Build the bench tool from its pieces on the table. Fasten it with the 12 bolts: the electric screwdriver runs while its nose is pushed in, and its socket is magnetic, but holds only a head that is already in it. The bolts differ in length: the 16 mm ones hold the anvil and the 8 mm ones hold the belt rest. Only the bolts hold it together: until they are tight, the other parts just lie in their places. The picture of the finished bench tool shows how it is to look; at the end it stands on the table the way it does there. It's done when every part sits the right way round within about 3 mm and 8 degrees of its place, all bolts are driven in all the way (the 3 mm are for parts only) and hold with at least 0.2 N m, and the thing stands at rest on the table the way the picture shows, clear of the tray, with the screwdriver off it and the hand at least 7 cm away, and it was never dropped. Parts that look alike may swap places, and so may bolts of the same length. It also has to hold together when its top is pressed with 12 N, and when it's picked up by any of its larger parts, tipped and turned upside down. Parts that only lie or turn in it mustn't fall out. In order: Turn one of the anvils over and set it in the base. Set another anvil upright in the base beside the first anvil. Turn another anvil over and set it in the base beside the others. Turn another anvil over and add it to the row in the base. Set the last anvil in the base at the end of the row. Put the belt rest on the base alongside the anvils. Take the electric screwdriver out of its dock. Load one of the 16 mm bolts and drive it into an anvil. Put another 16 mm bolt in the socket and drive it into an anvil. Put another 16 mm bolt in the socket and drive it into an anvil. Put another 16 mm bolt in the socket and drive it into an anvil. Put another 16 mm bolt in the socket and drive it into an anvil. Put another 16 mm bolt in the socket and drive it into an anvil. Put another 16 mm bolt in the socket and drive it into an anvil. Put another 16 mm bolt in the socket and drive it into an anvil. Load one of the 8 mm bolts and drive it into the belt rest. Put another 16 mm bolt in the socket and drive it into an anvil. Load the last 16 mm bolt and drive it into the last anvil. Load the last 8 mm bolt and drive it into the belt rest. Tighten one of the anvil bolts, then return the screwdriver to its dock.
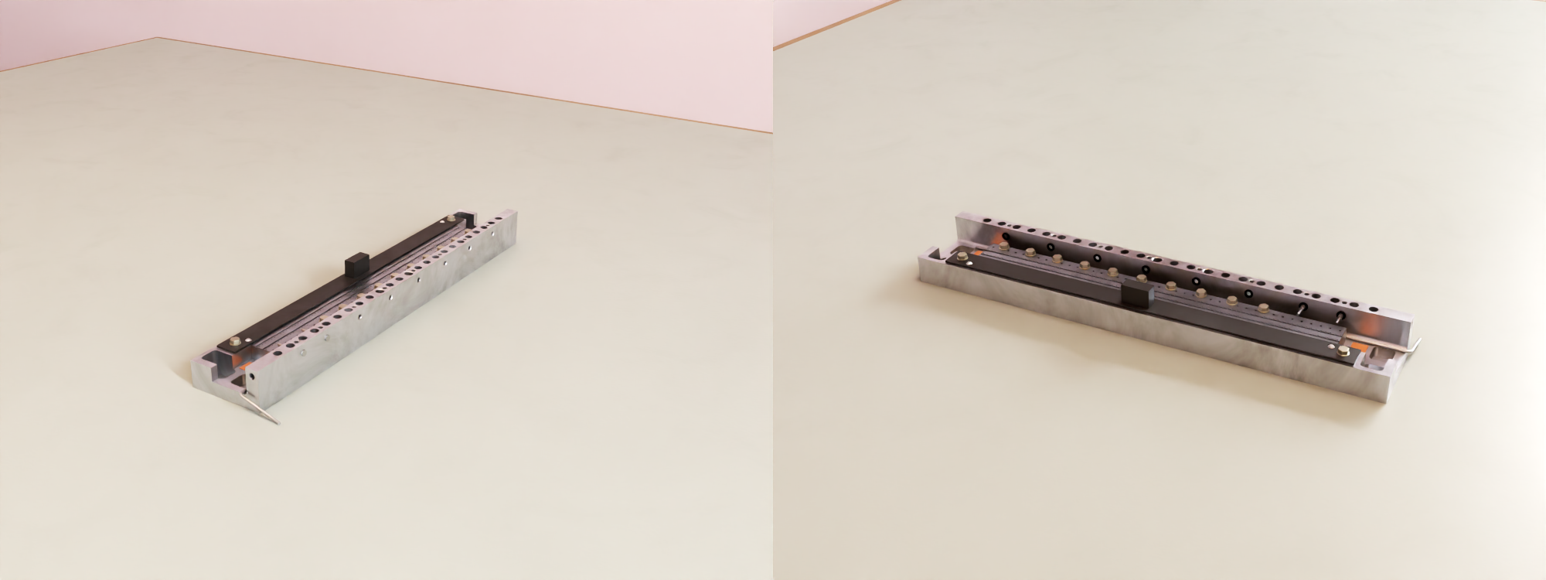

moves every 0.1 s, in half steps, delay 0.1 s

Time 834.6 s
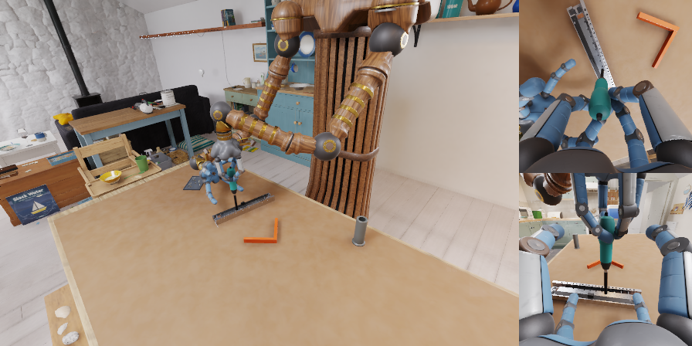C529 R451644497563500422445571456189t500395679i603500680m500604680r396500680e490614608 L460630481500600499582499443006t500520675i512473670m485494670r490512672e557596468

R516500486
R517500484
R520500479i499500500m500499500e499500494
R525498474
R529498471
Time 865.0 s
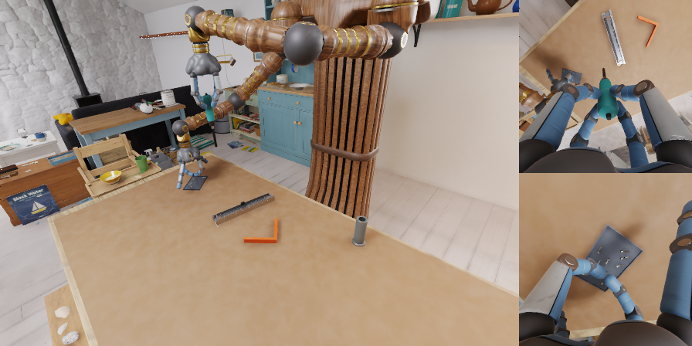C529 R396669558505600498405505532004t500488662i646500658m500512663r354500657e462587638 L446554501497600499582502443028t500524678i520495677m492476678r472505679e531506442

R503532497 Lt497470480i466505475m510545465r543493472
R504526499 Lt497470480i466506475r543492471
R502520502 Lt497470480i466507475m510545465r543492471
R502514502 Lt496470480m510545465r544492470
R502508502 Lt496470480i466507475r544492470
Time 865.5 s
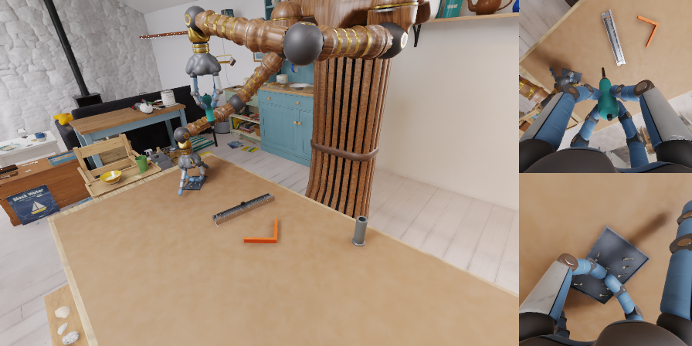C529 R396678558505600498405506532004t500488662i646500658m500512663r354500657e463589635 L446554501497600499582502443028t500524678i520495677m492476678r471504679e531506442

R502506500 Lt496470480m509545465r545492469
R504506499 Lt496469480r545492468
Lt496469480i464506474
Lt496469479r544496468
Rt500503501m500498501 Lt496469480i460500473r541500470
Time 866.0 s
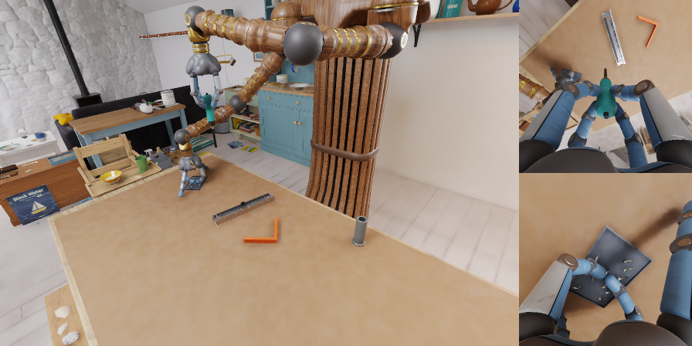C529 R396680558505600498405505532004t500488662i646500658m500511662r354500657e463590634 L446554501497600499582502443029t500524678i525502679m504476678r476498678e531506442

Rt500505501m500496501 Lt497470480i458495472m492546465r537504473
Rt500505500m500496501 Lt497470480i457493471m489545464r536506473
Rt500501500m500499500 Lt497470480i457492471r536507473
Rt500502498i498500502m500497497r505500504 Lt497470480m489545465r536507473
Ri494500505r507500506 Lt497469480i457492471m489545465
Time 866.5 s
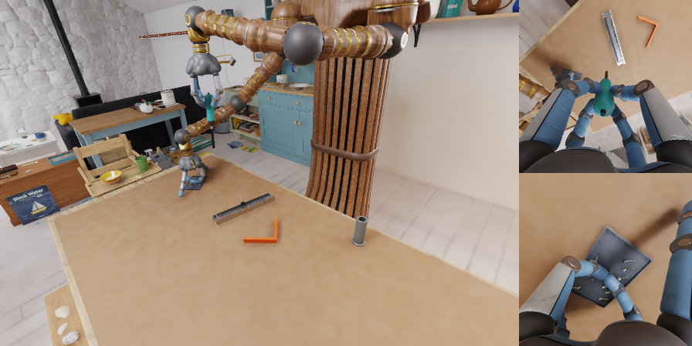C529 R396680558505600498405505532000t500492663i646500658m500508663r354500657e463590634 L446554501497600499582502443028t500524678i527504679m508476678r479496676e531506442

R502500500i492500506r508500506 Lt498469480r537507473
Ri493500506r508500506 Lt498469480
Ri492500506r508500506 Lt498469479i458493471m492546464r537506473
Ri492500505r508500505 Lt498469479r538504473
Ri497500502r508500505 Lt498469479i460495472
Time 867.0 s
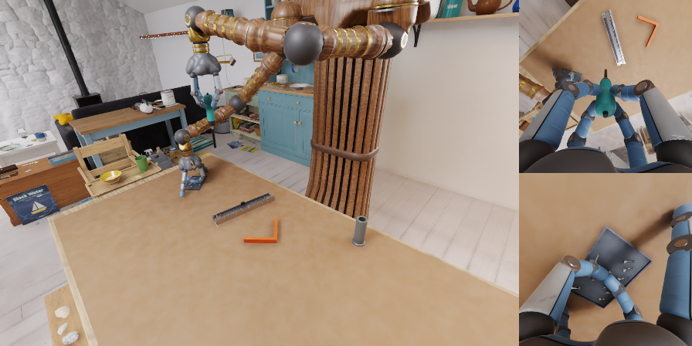C529 R396680558505600498405505532000t500492662i638500664m500508662r364500665e463590634 L446554501497600499582502443029t500525678i525501679m503476678r476499678e531506442

Ri496500503r508500505 Lt498469479i462498473r539501474
Ri493500504r506500504 Lt497469480i465503475m505545465r541496473
R504498499i495500503r506500504 Lt497470480i467505476m509545465r542493472
R504496499r506500504 Lt497470480i468506476r543492472
R502494502i494500504r507500504 Lt496470480i467507476m510545465r543492472
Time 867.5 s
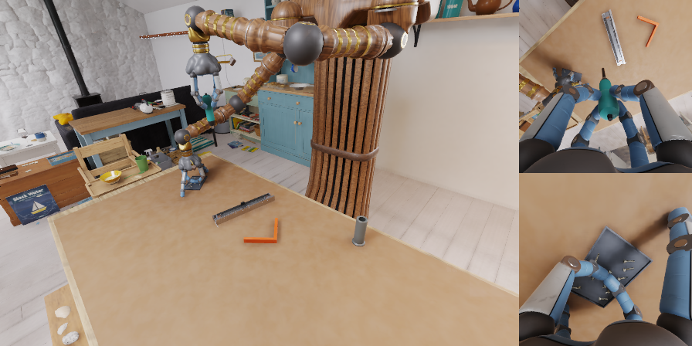C529 R396680558505600498405505532000t500493662i633500668m500508662r367500667e463590634 L446554501497600499582502443028t500524678i519494676m490476678r471506679e531506442

R502492502m500496498r506500504 Lt496470480r543492471
Lt496470480i467507476m509545465r545492469
Lt496470480r546492468
Lt496469480i466507476m508546465
Lt496469480r544493469
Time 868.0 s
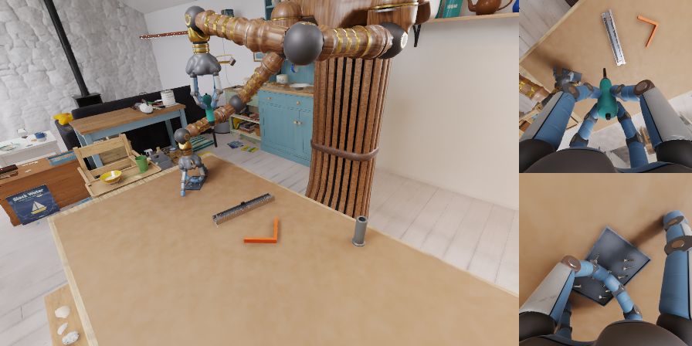C529 R396679558505600498405505532000t500493662i628500671m500507662r372500670e463590635 L446554501497600499582502443029t500524678i521497677m495476678r472502679e531506442

Lt496469480m504546464r544495468
Rm500497498 Lt496469479i461500473m498546464r543499468
R502496500t500501499i500501500m500498498r501500500 Lt496469479i459496472m492546464r538503471
R502494500t500501500i502500499m500499499r498500499e489492496 Lt497469479i458493472m489545464r537506472
R502490500i504500497r496500497 Lt497470480r537507473
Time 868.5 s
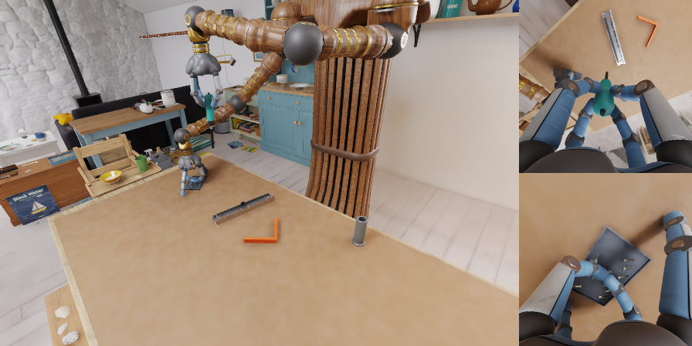C529 R396679558505600498405505532000t500493662i628500671m500507662r372500671e463590635 L446554501497600499582502443028t500524678i527505679m510476678r480494676e531506442

R502486502i505500496r494500496 Lt497469480i458492472m488545465
R502484502t500499500i506500496r494500496 Lt497469480r537507472
R500484500i505500496r495500497 Lt497469480i459492472r537507473
R502482500i504500497r496500497 Lt497469479m490545464r536506473
R502482500t500501500i503500498r497500498 Lt497469479
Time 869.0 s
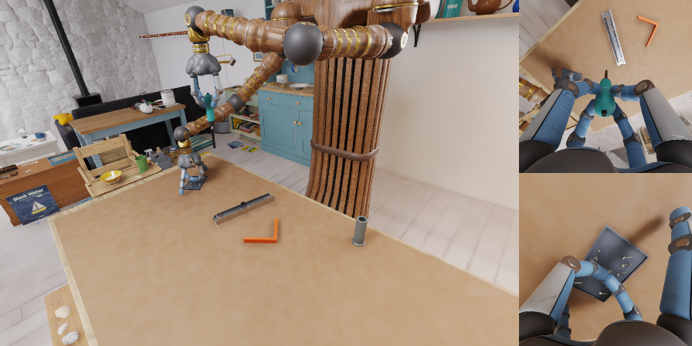C529 R396676558505600498405505532000t500492662i635500666m500507662r365500666e462588636 L446554501497600499582502443029t500525678i526503679m505476678r477498677e531506442

R502478500i503500498m501500500 Lt497469479m492546464
R502472500r498500498 Lt497469480i462496474
R502468502i501500499m500499500r499500499 Lt497469480i463498475r539501474
R504468501i501500499 Lt497469480i466503477m504545465r541495473
R504478501r499500499 Lt496469480i468505478m508545465r542493473
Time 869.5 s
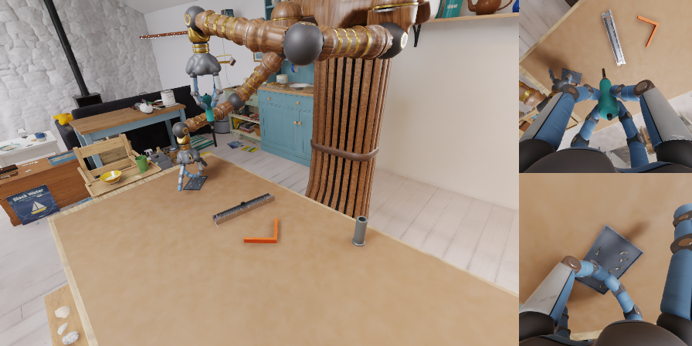C529 R396670558505600498405505531000t500493663i639500663m500508663r361500663e462587637 L446554501497600499582502443028t500524678i519494676m490476677r471506679e531506442

Ri501500499 Lt496470480i469507478m509545465r543492472
R502498500 Lt496469480m509545465r543491472
Rr499500500 Lt496469479i468507477m509545465r544492470
Lt496469480r545492469
Lt496469479i467507477r546492467
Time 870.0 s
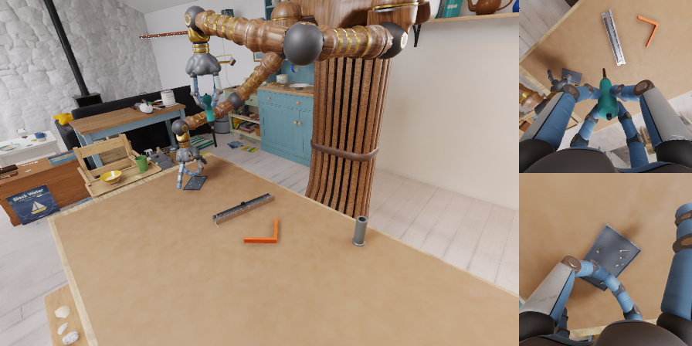C529 R396667558505600498405505532000t500493663i640500662m500508663r360500662e461586638 L446554501497600499582502443029t500524678i520496677m493476678r471504679e531506442

Lt496469479m507546464r545493468
Rr499500499 Lt495469479r544493469
Lt496469479r545496468
Lt496469479i462500474m497546464r543499468
Rr501500500 Lt496469480i460496474m492545465r539504471
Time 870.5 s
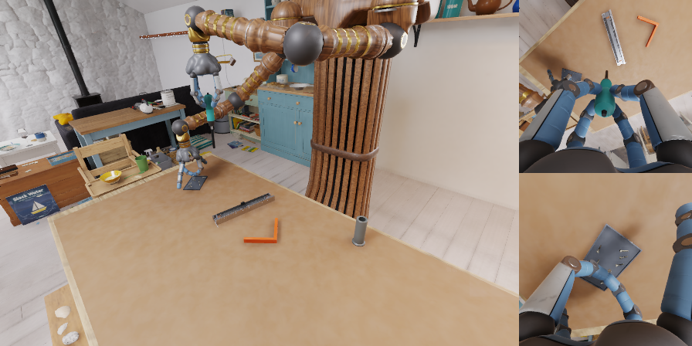C529 R396667558505600498405505532000t500493663i640500662m500508663r359500662e461586638 L446554501497600499582502443028t500524678i526505679m508476678r478495677e531506442

Lt496469479i459493473m488545464r538506471
Lt497469480r538507472
Lt497469480i459492473m488545465r537507472
Lt497469480m488545465r536507474
Lt497469479r535507474
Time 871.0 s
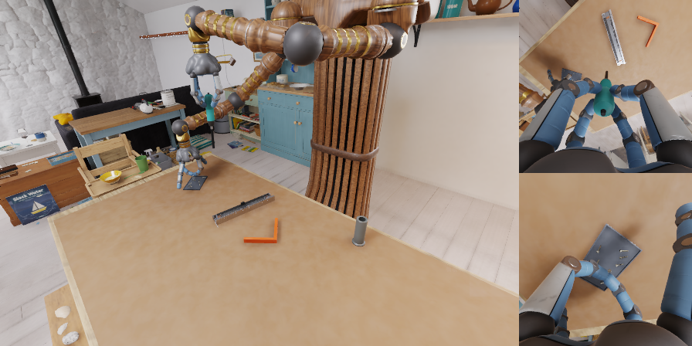C529 R396667558505600498405505532000t500493663i640500662m500508663r360500662e461586638 L446554501497600499582502443028t500524678i527504679m508476678r478496677e531506442

Rm499499499 Lt497469479i460493473m489546464r536506474
Lt497469479r538505473
Lt497469479i462496474r539503473
Lt497468479i464498476r539501474
Lt496469480i467503478m504545465r541496473
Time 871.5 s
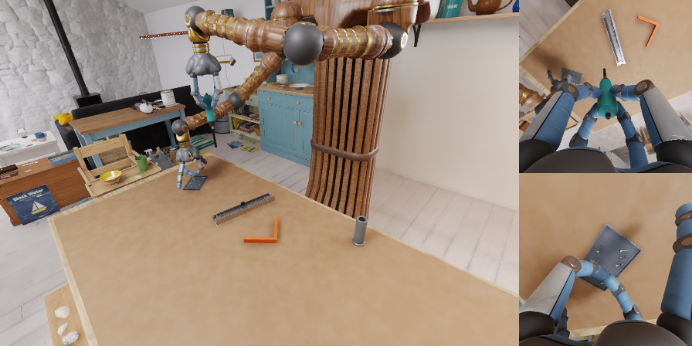C529 R396667558505600498405505532000t500493663i640500662m499508663r360500662e461586638 L446554501497600499582502443029t500525678i520496677m493476678r472504679e531506442

Lt496469480i469506479m508545465r542493473
Lt496469480i470507479r543492472
Lt496469480i470507479m509545465r544492471
R504496499 Lt496469479i469507478r545492469
R502486500m500499499e489490498 Lt495469479i469507478r546492468
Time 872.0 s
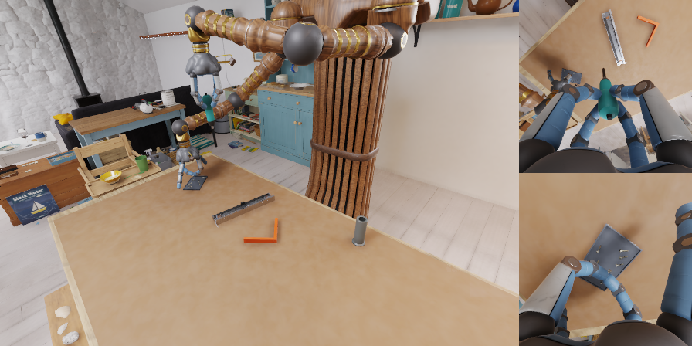C529 R396667558505600498405505532000t500493663i640500662m499508663r360500662e461586638 L446554501497600499582502443028t500524678i520496677m492476678r471504679e531506442

R502472500500498500500 Lt495469479m507545464
R507456496495496497500 Lt495469479r544493469
R514446489486492493500 Lt495469479r544495468
R523452475472482483500 Lt496469479m498546464r545499466
R533466464460474474500e502504498 Lt496469479i462498475m493546464r542502468
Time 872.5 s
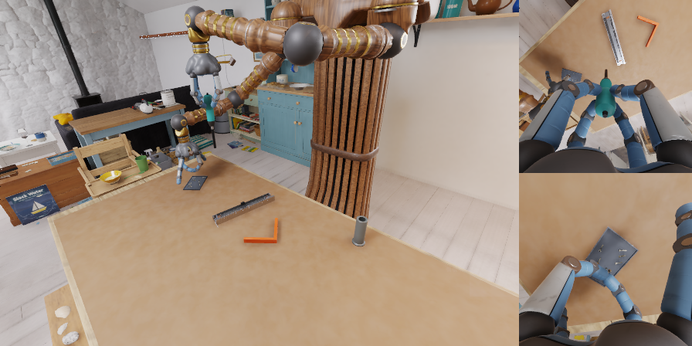C529 R397661557507600496405508529000t500493663i640500662m499508663r360500662e461584640 L446555501497600499582502443029t500525678i525502679m504476678r476498678e531506442

R536472458451470472500 Lt496469480i461495475m489545465r539505471
R534472458448470474500 Lt496469480i460494475r539506471
R538474459446472477500 Lt497469480i460493475m488545465r539507471
R540478459442474478500 Lt497469479m488545464r538506471
R540478459441476480500 Lt497469479i461493474r537506472
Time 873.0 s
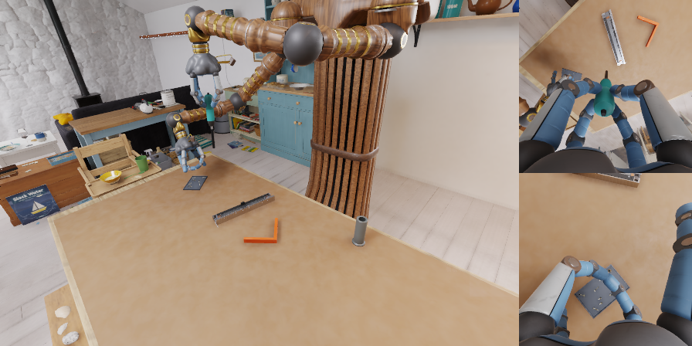C529 R407650544536584459407535492000t500493663i640500662m499508663r360500662e464589639 L446555501497600499582502443029t500525678i527504679m507476678r478496677e531506442

R540476457441478484500e509524463 Lt497469479r536506474
R540478457440482486500 Lt497469479m490546464
R540480457438484487500 Lt497469479i462495476r539504473
R541480454436488487500 Lt497468479i464497476r539502473
R541480454436492489500 Lt497468479i466500477r540499473
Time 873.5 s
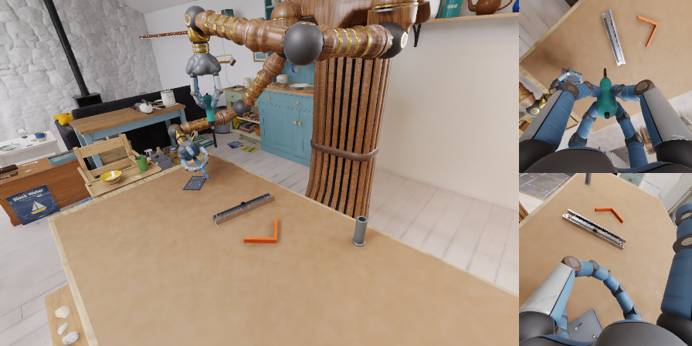C529 R418643532557544431418533453000t500493663i640500662m499508663r360500662e470597629 L446555501497600499582502443029t500525678i522498677m497476678r473502679e531506442

R541480454436494489500 Lt496469480i469504479m505545465r542495473
R543478452437496491500 Lt496469480i470506480r543493472
R548480447443500492500m501499499e510522443 Lt496469480i470507480m508545465r543492472
R553482440451502492500 Lt496469480r543492471
R553484440470502494500 Lt495469479i470507479r545493469
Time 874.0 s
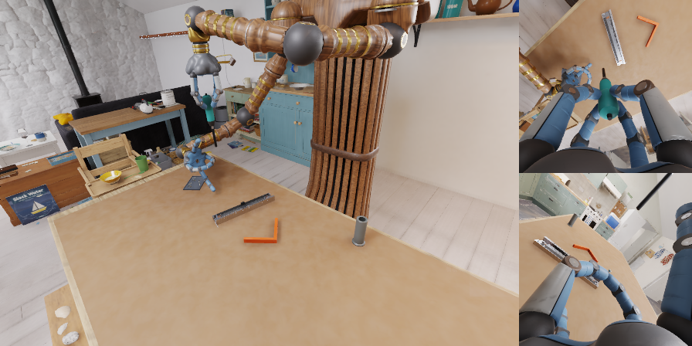C529 R429636518563494422422506437000t500493663i640500662m500508663r360500662e475606615 L446555501497600499582502443028t500524678i520496677m492476678r471504679e531506442

R551486442 Lt495469479m506545464r545493468
R543488450 Lt495469479i468507478r545493469
R534490458500500500500e508506490 Lt495469479
R526492470 Lt496468479r544495468
R519494482m500499499 Lt496468479i466503477r545497467
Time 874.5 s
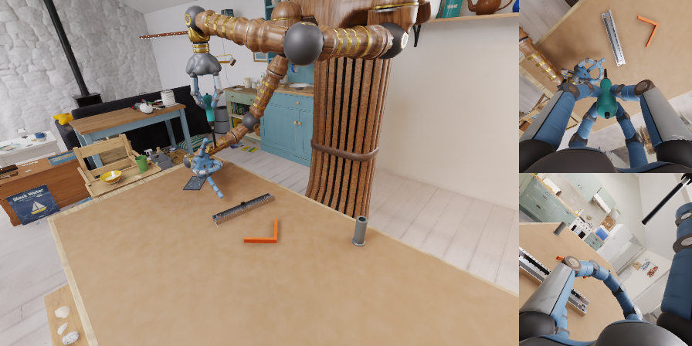C529 R441632504562482423422500437000t500493663i640500662m500508663r360500662e483611608 L446554501497600499582502443029t500525678i523500678m499476678r473500678e531506442

R512496489 Lt496468479r544499467
Lt496468479i463499476m493545464r543501467
Lt496469479i462496475r541504469
Lt496469479i461495475m489545464r540505469
Lt497469479i461494475m488545464r539506470
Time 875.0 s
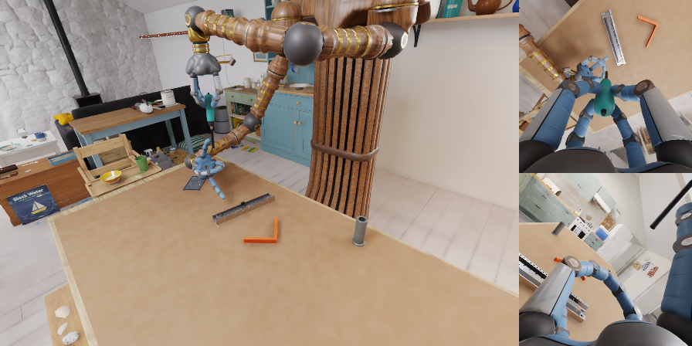C529 R443632501562482423422500437000t500493663i640500662m500508663r360500662e484612607 L446554501497600499582502443028t500525678i527505679m508476678r478496677e531506442

Lt497468479i461494475r538506472
Lt497468479i461494475m488545464r536506474
Rm499499499 Lt497468479i462494475r536506474
Lt497468479
Lt497468479
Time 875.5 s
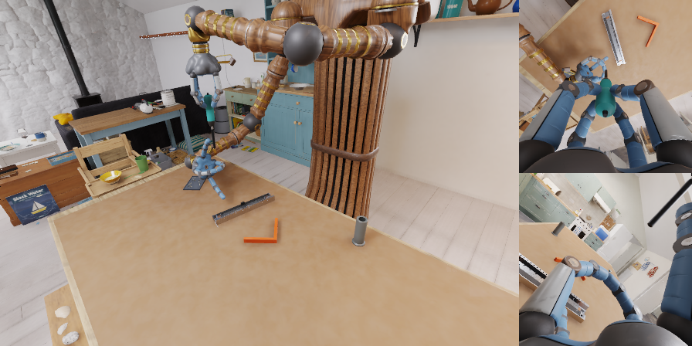C529 R443632501562482423422500437000t500493663i640500662m500508663r360500662e484612607 L446554501497600499582502443029t500525678i525501679m502476678r475499678e531506442

Lt497468479i466500478m497545465r540500474
Lt496468479i469504479m503545465r541495473
Lt496469479i471506480m506545465r543493472
Lt496469479i471507480m507545465r543492472
Lt496469479i471508480m507545465r543492471
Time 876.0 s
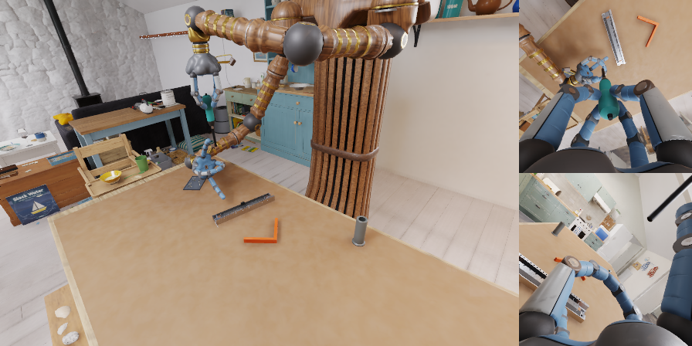C529 R443632501562482423422500437000t500493663i640500662m499508663r360500662e484612607 L446554501497600499582502443028t500524678i519495676m491477677r471505679e531506442

Lt495469479m507545465r544492470
Lt495468479r546492468
L504500501500498500500t495468479i469507479r546493468
Rm501499499 L504510501500492500500t496468479m504545465e497502503
Re491496496 L505520503500484500500t496468479r544495469
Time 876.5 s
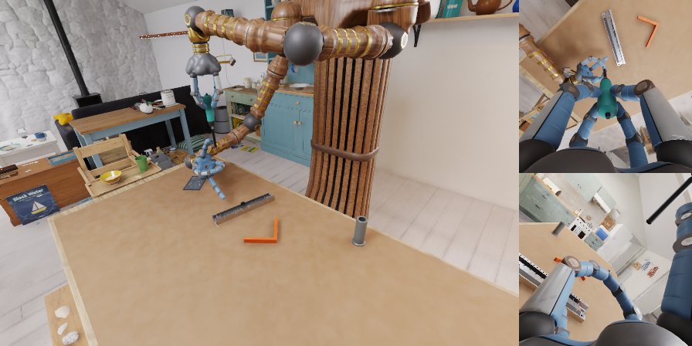C529 R443632501562482423422500437000t500493663i640500662m499508663r360500662e484612607 L446555501497600499582502443029t500525678i522499678m497476678r473501679e531506442

L503532503500478500500t496468479r544498468e497516503
Re494504499 L503542505500472500500t496468479i464501477m495545465r544500467
L503542505500468502500t496468479i463497476m491545465r542503467e497522503
L505548505500470500500t496468479i462495476r540505468
Rm499499499 L502534502500474500500t496468479m488545465r539506470
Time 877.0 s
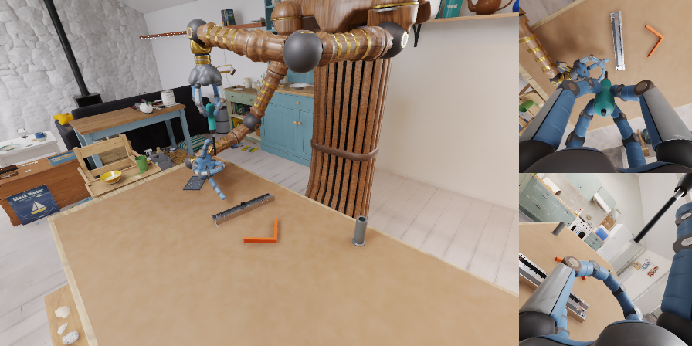C529 R443632501562482423422500437000t500493663i640500662m500508663r360500662e484612607 L446566502498600499593501463028t500525678i527505679m508477678r479495677e531511442

L505532503500478500500t497468479i462494476m488545465r538506472
L505522503500482502500t497468479m488545465r537506473
Rm500499499 L505514503500488502500t497468479m488545465r536506474
L506508501500492500500t497468479i462494476r537506473
L506502501t497468479m490545465
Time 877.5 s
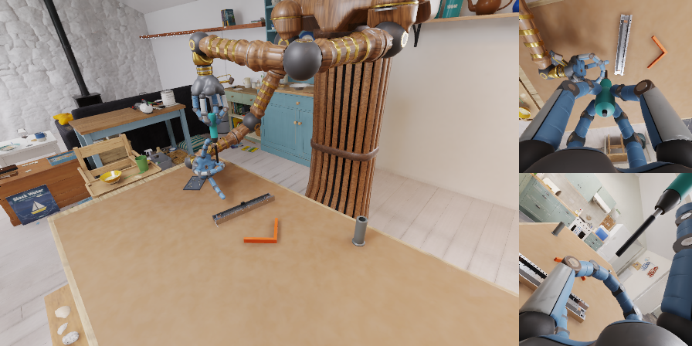C529 R443632501562482423422500437000t500493663i640500662m499508663r360500662e484611607 L446574503498600498598502482029t500525678i526502679m504476678r476498678e531516442

L504498499t497468479i465497477r538503474
Lt497468478i467501477m499545465r540499473
Lt496468479i470506480m505544466r542494473
L504496501t496469479i472507481m507544466r543492472
Lt496469479i472508481m508544466
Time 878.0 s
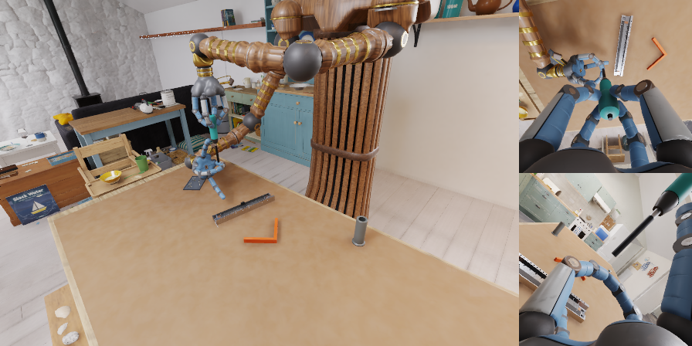C529 R443632501562482423422500437000t500493663i640500662m499508663r360500662e484611607 L446575503498600498599501483028t500524678i518495676m490477677r471506679e531517442

Lt495469479i471508480r544492470
Lt495469479i471508480r545492469
Lt495468479m506545465r546493467
Lt496468479i469508479
Lt496468479r545494468
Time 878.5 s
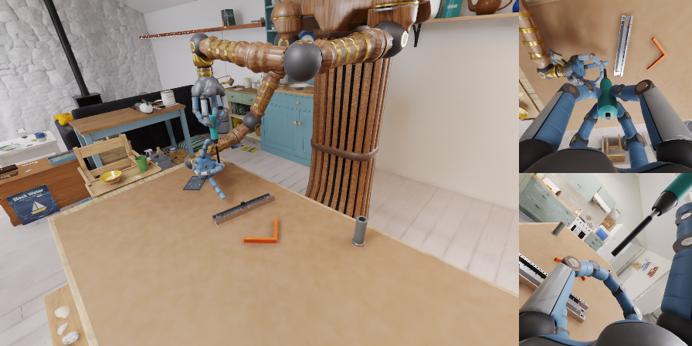C529 R443632501562482423422500437000t500493663i640500662m499508663r360500662e484611607 L446575503498600498599501483029t500525678i521498677m495476678r472502679e531517442

Lt496468479m502545465
Lt496468479i466503478r545497467
Lt496468478m496545465r545500466
Lt496468478i463499476m492545465
Rm501499499 Lt496468479i462496476r541504469
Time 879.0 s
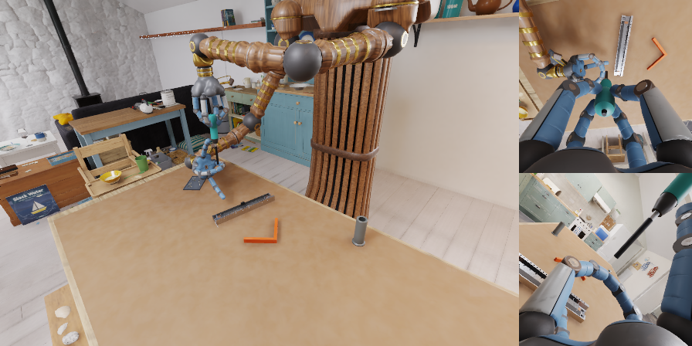C529 R443632501562482423422500437000t500493663i640500662m499508663r360500662e484611607 L446575503498600498599501483028t500525678i526505679m507477678r478496677e531517442

Lt496468479m488544466r539505470
Lt497468479i462495476r539506471
Lt497468478i462494475m488545465r538506471
Lt497468478m488545465r537506473
Lt497468479r536506474
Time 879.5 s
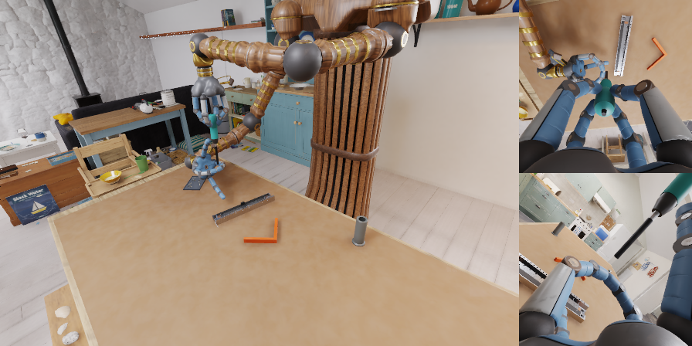C529 R443632501562482423422500437000t500493663i640500662m500508663r360500662e484611607 L446575503498600498599501483029t500525678i526503679m506476678r478497677e531517442

Lt497468479m490545465
Rm500499499 Lt497468478i465498477
Lt497468479r540500473
Lt496468479i470505480m504544466r542495472
Lt496469479i471507481m506544466r543493472
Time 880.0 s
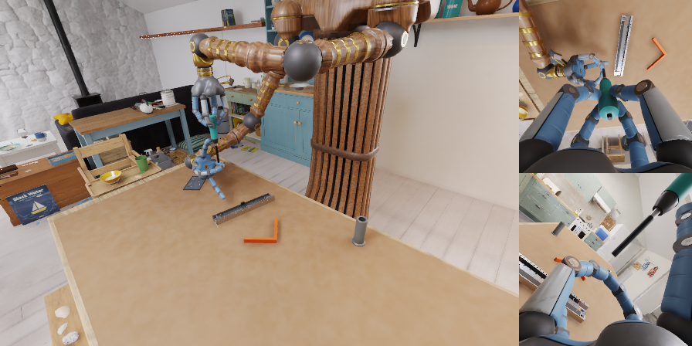C529 R443632501562482423422500437000t500493663i640500662m500508663r360500662e484611607 L446575503498600498599501483028t500524678i519495676m490477677r471505679e531517442

Lt496469479i471508481m507544466
Lt496468479r544493471
Rm499499499 Lt496468479i470507480m506544466r545493468
Lt496468479i470507479r546494467
Lt496468479i469508479r545494468
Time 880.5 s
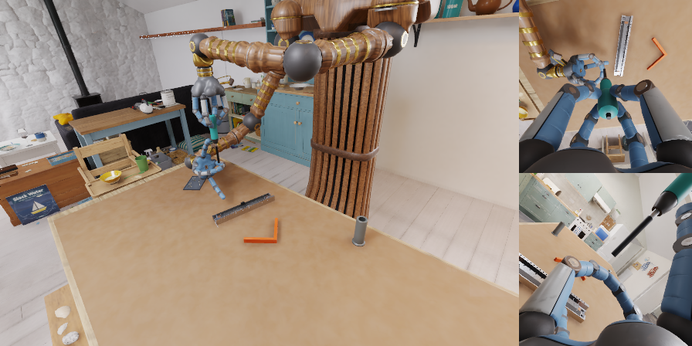C529 R443632501562482423422500437000t500493663i640500662m500508663r360500662e484611607 L446575503498600498599501483029t500525678i520497677m494476678r472503679e531517442

Lt496468479r544494469
L504496499500502500500t496468479r544495469
Rm500499499 L503496497500516500500t496468479r545496468
L505496497500530500500t496468479i466504478r546497467e502494498
L505496495500534502500t496468479r545499467
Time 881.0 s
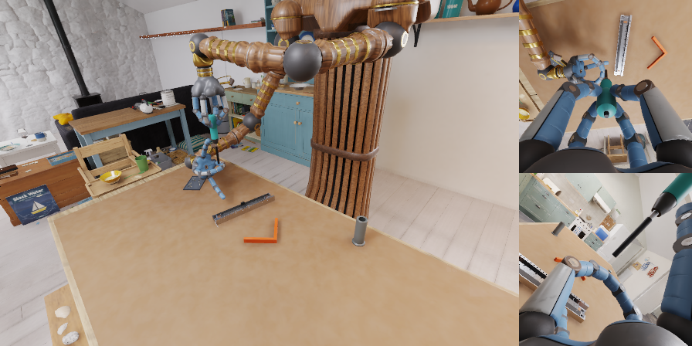C529 R443632501562482423422500437000t500493663i640500662m499508663r360500662e484611607 L446575503498600498598501478029t500525678i524501678m501476678r474499678e531517442

L503494493500536502500t496468479i465501477r543500468
L503494493500536500500t496468479i464499476m493544466r542502469
L503498495500534500500t496468479i463497476m491544466r542504468
L503498495498534500500t496468479i462496476m490544466r541505468e500496500
L503496493498536500500t496468479m489544466r540505470
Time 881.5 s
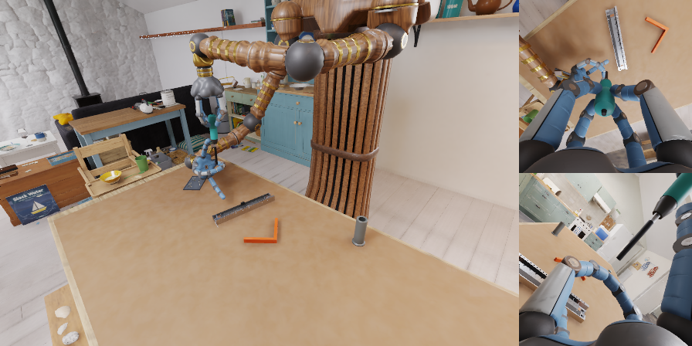C529 R443632501562482423422500437000t500493663i640500662m499508663r360500662e484612608 L446574501498600499587502450029t500525678i526504679m506476678r478496677e532516441

L503494493500536500500t497468479i462495476r539506471
Rm501499499 L503496495500534500500t497468478m489544466r538506472
L503498495500534500500t497468479r537506474e500498500
Re491490494 L501498496500532500500t497468479i463496476m490544466r537505474
L502496498500520500500t497468479
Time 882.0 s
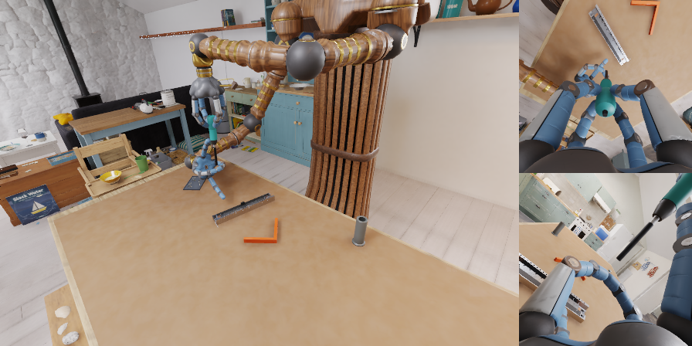C529 R443632501562482423422500437000t500493663i640500662m500508663r360500662e484613608 L446575500497600500562501422029t500525678i524501679m502476678r475499678e533515440

Rm500499499 Lt496468478i467501477m498544466r540500473
Lt496468479i470505480m504544467r542496472
Lt496468479i471507480m506544467r543494472
Lt496469479m507544467
Lt496468479i471508480r543494471
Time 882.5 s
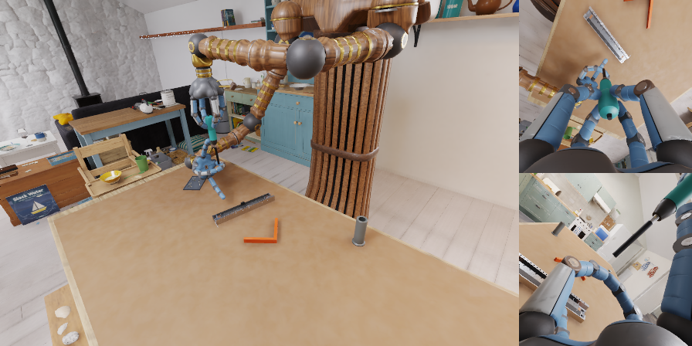C529 R443632501562482423422500437000t500493663i640500662m500508663r360500662e484612607 L445575499497600500555501417028t500524678i519496677m491476678r471504679e533515440

Lt496468479r545494469
L504496499t496468479m506544467r546494467
Lt496468479i469507479
Rm499499499 Lt496468479m504544466r545495468
Lt496468479
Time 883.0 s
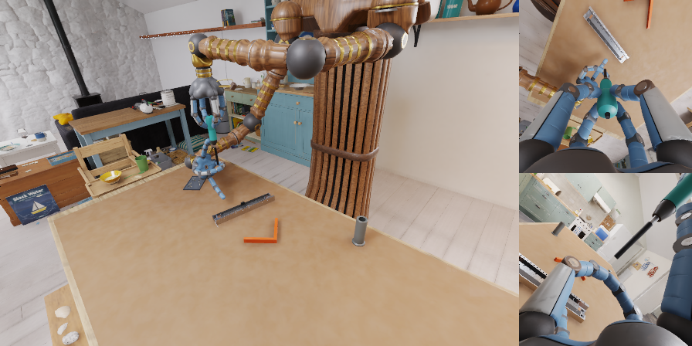C529 R443632501562482423422500437000t500493663i640500662m500508663r360500662e484612607 L445575499497600500555501417029t500525678i522499678m497476678r473501678e533515440

Lt496468479r545498467
Lt496468478i466502477m498544466r545500466
Lt496468478i465501477m496544466
Lt496468478i464500477m494544466r543502467
Lt496468479i464498477r542504468
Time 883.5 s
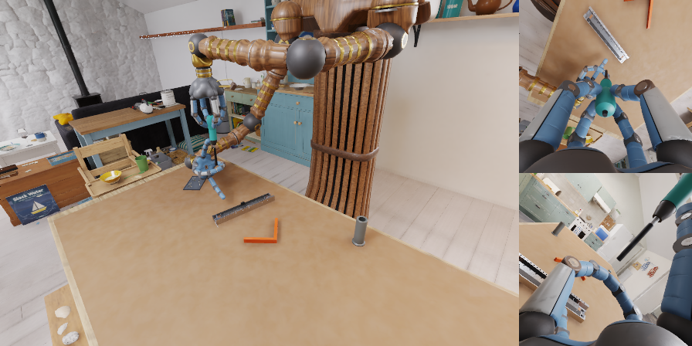C529 R443632501562482423422500437000t500493663i640500662m499508663r360500662e484612607 L445575499497600500555501417029t500525678i526503679m505476678r476497677e533515440

Lt496468479
Lt496468479i463497477m491544467r541505469
Lt496468479r541505470
Lt496468478m491544466r539505471
Lt496468478r538505473
